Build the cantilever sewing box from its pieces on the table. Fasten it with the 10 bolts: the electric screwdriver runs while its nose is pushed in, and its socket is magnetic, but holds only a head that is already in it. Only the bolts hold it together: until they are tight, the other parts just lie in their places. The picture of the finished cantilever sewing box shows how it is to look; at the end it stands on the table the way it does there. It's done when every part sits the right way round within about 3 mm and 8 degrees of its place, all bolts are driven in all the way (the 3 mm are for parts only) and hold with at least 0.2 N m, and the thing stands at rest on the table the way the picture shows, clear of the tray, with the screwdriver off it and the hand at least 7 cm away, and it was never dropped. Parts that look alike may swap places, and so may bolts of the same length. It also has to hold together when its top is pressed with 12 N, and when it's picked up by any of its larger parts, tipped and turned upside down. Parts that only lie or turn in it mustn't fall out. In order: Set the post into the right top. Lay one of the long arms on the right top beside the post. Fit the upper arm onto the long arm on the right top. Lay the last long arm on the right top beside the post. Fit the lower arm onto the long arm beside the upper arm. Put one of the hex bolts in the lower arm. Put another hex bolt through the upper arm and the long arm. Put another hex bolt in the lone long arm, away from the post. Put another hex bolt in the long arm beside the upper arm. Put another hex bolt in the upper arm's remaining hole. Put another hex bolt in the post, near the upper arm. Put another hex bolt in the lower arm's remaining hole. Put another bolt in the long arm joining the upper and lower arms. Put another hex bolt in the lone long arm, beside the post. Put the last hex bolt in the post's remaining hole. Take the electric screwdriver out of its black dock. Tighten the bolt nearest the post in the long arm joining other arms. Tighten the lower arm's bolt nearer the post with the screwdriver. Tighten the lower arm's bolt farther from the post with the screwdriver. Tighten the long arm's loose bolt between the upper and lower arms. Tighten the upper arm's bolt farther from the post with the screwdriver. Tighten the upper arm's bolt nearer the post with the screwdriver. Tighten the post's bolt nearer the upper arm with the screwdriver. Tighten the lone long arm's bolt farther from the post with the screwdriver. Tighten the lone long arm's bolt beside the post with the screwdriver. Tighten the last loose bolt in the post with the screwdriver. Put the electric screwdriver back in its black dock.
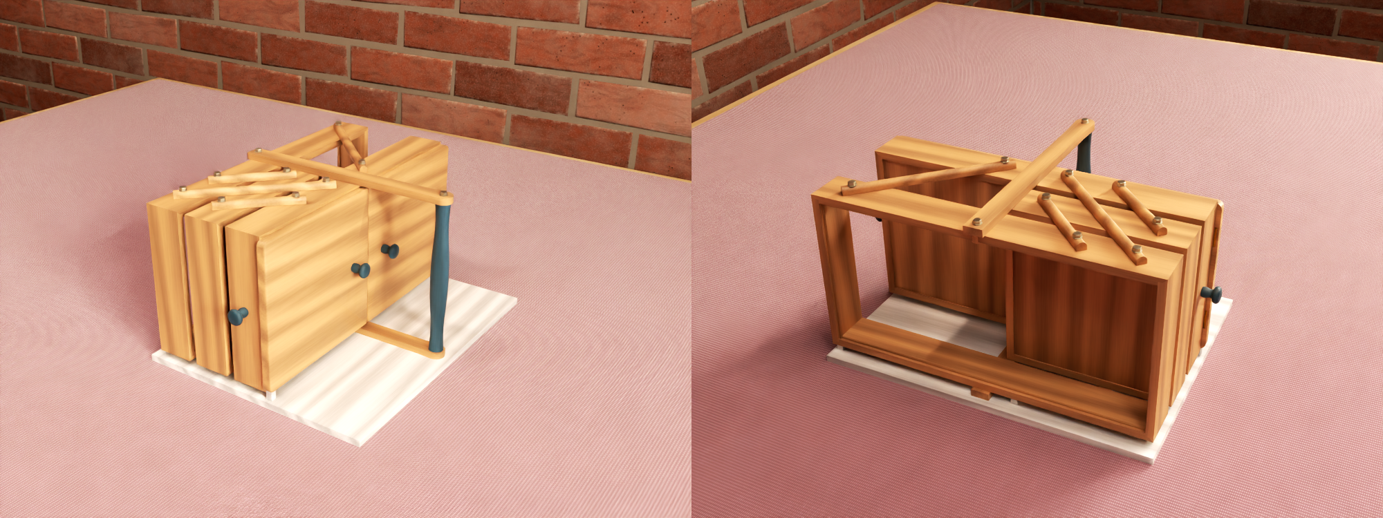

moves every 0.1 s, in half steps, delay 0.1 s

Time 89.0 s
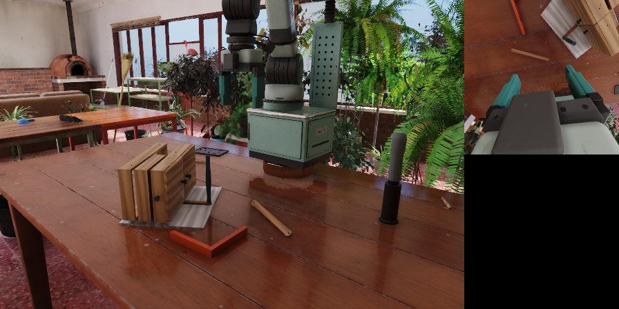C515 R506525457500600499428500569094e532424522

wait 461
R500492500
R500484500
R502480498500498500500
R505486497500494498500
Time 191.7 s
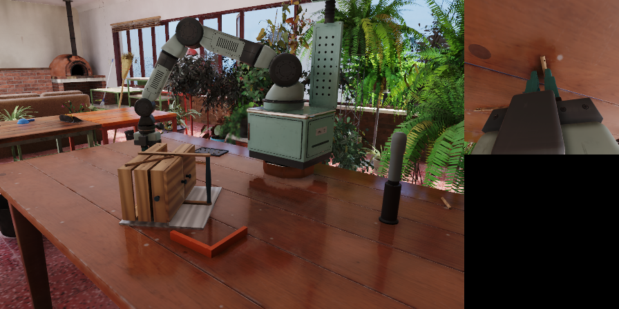C515 R417598573500600500403500522016e464472573

R511498498
R506496499500500500506
R500496500
R492494501
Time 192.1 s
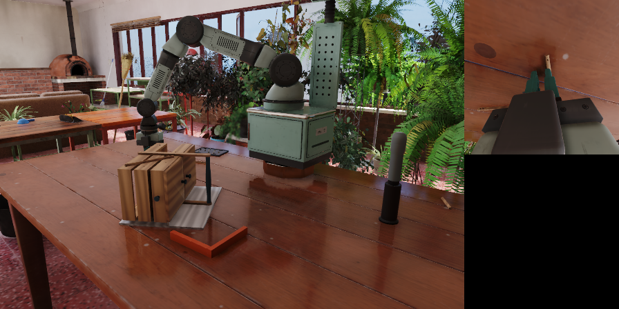C515 R419597572500600500403500522016e464471573

R483496503
R479498507
R485500506
hold
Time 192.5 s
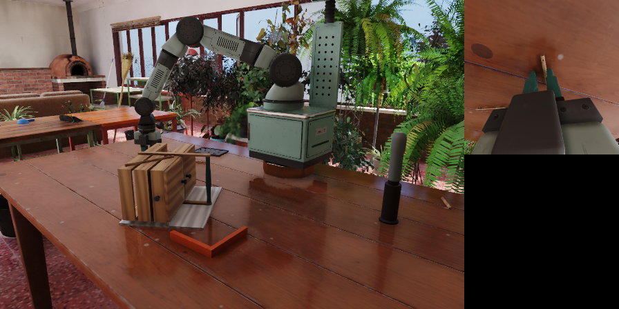C515 R416597573500600500403500522022e464472573

hold
R500500500
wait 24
R498504500
R496508499
R498512500
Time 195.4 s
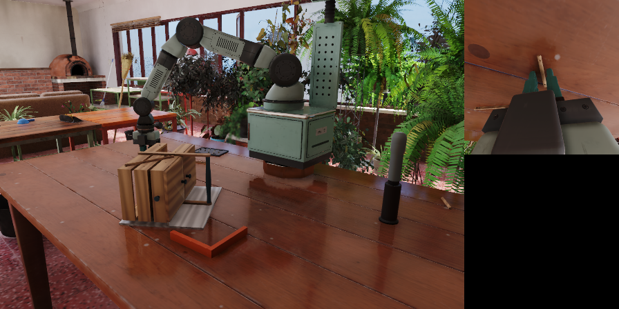C515 R415597573500600500403500522022e464472574

R500510500
R500508502
hold
hold
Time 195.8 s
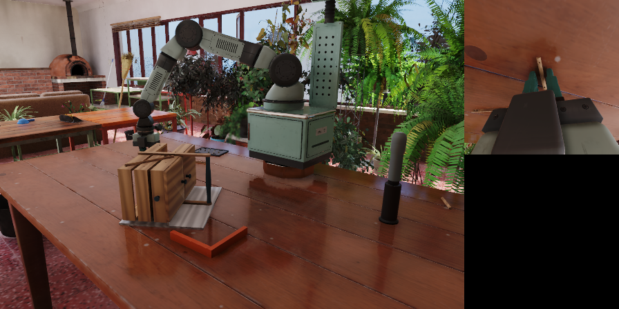C515 R415599573500600500403500522022e463474574

R498500500500500500479
hold
hold
hold
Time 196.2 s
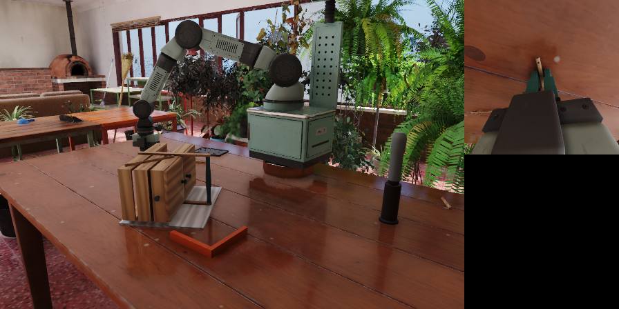C515 R415599573500600500403500522007e463474574

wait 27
R500498500
R500488498
R501474496
R504450490500502500500
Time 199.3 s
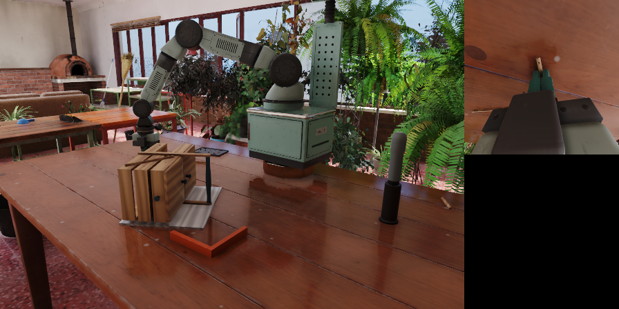C515 R415598573500600500403500522007e463474574

R509434479500504500500
R515424458500508500500
R520426436500512500500
R525430421500516500500
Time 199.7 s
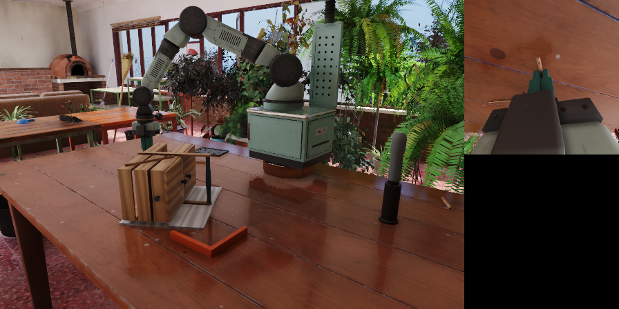C515 R417584567499600500403499526007e467463571

R528436415500516498500
R528440413500516498500
R526442413500518500500
R527442409500518500500
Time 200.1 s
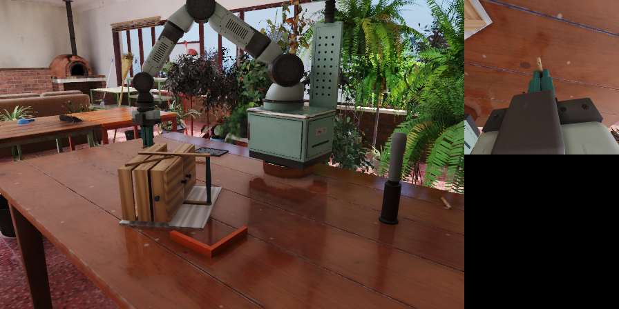C515 R423571550500600500407499537007e474451559

R525444409502518500500
R525448409502518500500
R523450408500518500500
R523450407500518500500
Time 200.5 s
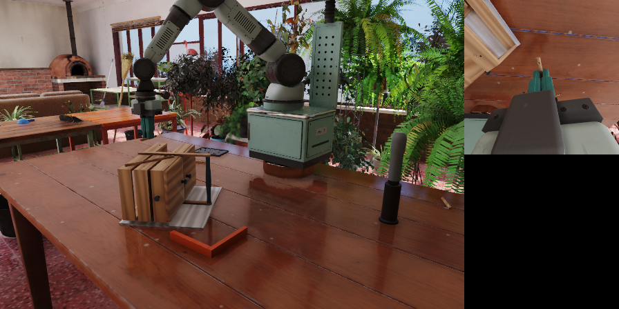C515 R428560532499600501413499549007e482443547

R521454406500518500500
R522456402500520500500
R520458402500520500500
R520460400500520500500
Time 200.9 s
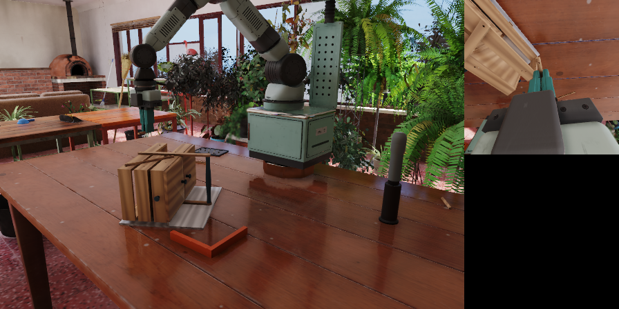C515 R433551512499600501420499561007e489439537

R520464400502518502500
R518470400502518502500
R517478395500520500500
R517488395500520500500
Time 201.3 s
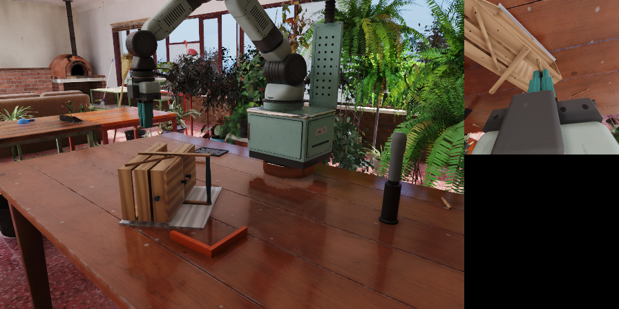C515 R437544492498600502429497571007e495439526

R516500399500518502500
R514522415500514502500
R509544435500512500500
R506558462500508500500
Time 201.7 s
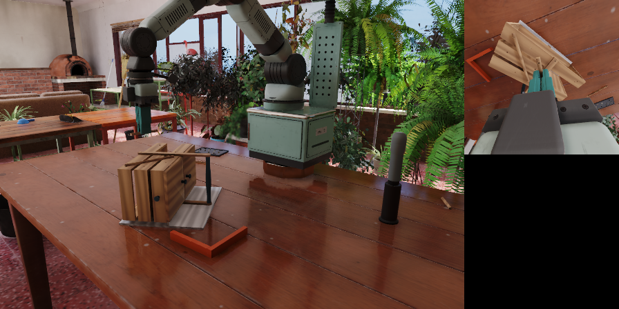C515 R440545473498600503438497578007e497445515

R503562480
R501552492
R500540498
R500528500
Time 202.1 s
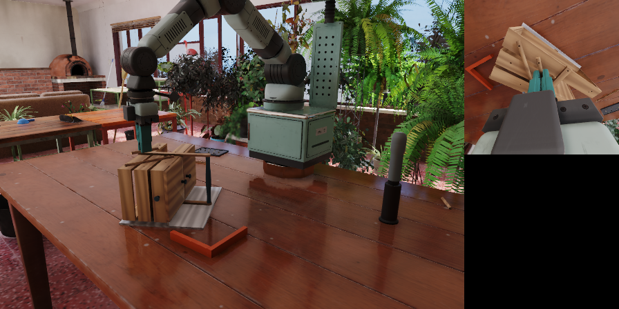C515 R441557469498600503440497580007e495452510

R500520502
hold
R500502500
hold
